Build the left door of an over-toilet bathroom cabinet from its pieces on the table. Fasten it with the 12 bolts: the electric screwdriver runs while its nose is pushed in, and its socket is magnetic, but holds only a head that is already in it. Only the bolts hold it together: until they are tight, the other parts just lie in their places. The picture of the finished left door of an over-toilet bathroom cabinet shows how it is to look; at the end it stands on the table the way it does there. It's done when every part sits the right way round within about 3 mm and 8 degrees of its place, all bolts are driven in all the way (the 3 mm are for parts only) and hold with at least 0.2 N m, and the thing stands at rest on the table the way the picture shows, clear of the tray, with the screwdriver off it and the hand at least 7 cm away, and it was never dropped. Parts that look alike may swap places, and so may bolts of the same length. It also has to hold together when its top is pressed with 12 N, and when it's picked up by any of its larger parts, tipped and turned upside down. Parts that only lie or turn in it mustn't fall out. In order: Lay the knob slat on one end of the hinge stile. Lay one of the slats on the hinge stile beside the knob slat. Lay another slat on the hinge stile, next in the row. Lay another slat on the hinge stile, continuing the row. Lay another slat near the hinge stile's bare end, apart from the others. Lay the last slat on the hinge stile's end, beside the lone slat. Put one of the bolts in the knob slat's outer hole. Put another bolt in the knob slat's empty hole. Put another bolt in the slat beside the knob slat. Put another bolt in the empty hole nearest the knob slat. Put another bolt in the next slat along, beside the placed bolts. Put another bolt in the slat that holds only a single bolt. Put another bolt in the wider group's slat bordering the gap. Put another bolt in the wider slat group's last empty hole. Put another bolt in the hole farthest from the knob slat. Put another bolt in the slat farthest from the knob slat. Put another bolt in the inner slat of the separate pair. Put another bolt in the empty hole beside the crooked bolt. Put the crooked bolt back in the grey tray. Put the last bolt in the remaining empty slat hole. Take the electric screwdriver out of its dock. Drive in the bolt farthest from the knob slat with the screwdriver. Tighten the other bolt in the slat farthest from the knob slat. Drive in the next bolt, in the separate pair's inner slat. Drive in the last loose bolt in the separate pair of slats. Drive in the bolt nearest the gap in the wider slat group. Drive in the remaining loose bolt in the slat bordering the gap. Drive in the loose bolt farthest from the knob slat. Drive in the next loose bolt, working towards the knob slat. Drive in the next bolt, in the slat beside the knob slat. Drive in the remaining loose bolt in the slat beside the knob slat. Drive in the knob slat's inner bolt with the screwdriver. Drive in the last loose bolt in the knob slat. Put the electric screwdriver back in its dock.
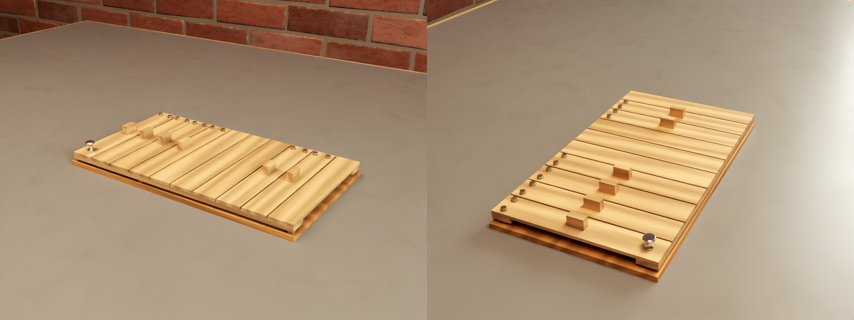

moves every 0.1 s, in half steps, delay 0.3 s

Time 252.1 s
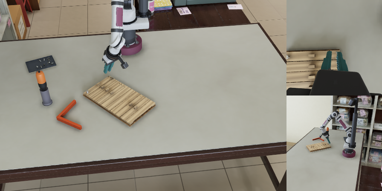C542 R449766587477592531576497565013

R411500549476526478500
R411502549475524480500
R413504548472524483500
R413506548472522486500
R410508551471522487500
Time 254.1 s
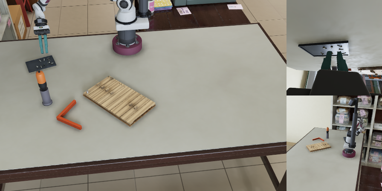C542 R360776636512571430599499515013

R500502500
hold
hold
hold
hold
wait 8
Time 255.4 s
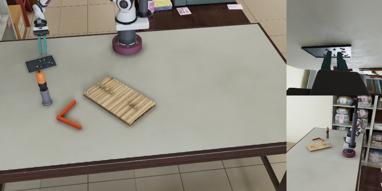C542 R359777636510570429599500515013

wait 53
R500502497
R500506492500498500500
R501512484501496501500
R503518479501494501500
R503516479500494500500
R504510484500496500500
R502506491
R501506496
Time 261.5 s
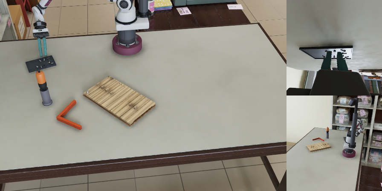C542 R359780633512570430598500517013

R500506497
R500504497
R501504499
R501504499500500500487
hold
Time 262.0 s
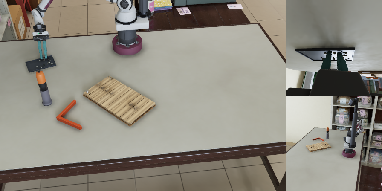C542 R360782631513570430598500519013

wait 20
R501502499
R500496497
R506484497503498500500
R515466492507498498500
R535454483514496497500
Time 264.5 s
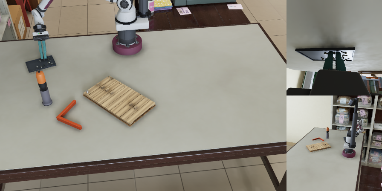C542 R360782631513570430598500519006

R562454470524492495500
R582458461531488493500
R590464455535486494500
R594472454537484496500
R596478452538484497500
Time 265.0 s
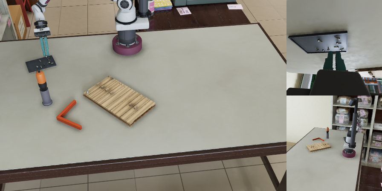C542 R367773627516577438598497521006

R594482454537484498500
R594484454536482503500
R594486454536480506500
R594488454536480508500
R594492454534480510500
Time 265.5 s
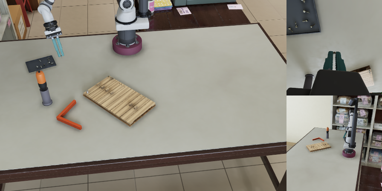C542 R392766615523593470594487531006

R593494455532478513500
R591496454529476516500
R590498455528476517500
R590498455528476520500
R591502454525474523500
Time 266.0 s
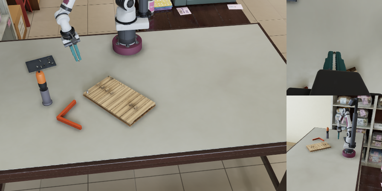C542 R416763603515599505589484543006

R591506454521474525500
R590510455520474526500
R589516457517474529500
R587526455514476529500
R575536460510480525500
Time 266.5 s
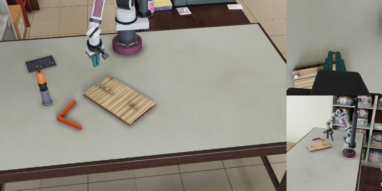C542 R440763591489595530579490560006

R554544474506484517500
R532542486502490510500
R514532494
R503518497
hold
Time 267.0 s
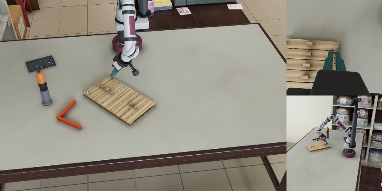C542 R460771581460584537567499574006

hold
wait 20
R501502499
R501504499
R501506501
R501506501
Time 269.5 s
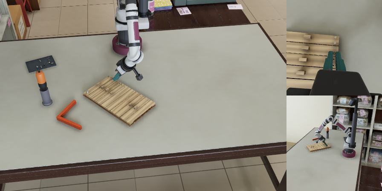C542 R461775580458584536566500575006

R500506500
hold
R500504500
R499504501
hold
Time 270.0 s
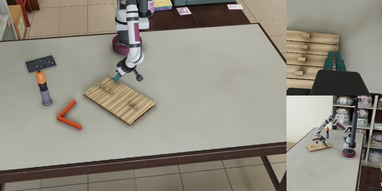C542 R462777580458584536566500575006

R499504501
hold
hold
hold
hold
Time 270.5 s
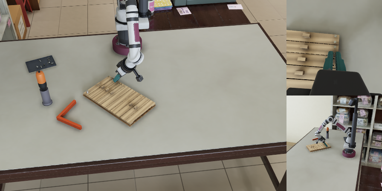C542 R462777580458584536566501575006

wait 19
R499502501
R497502503
hold
R499502501
R500502500
hold
R500502500
hold
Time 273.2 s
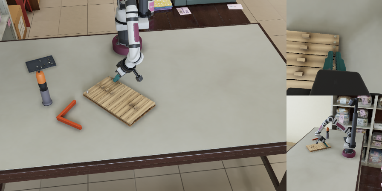C542 R461777581459584536566500575006

hold
hold
hold
hold
hold
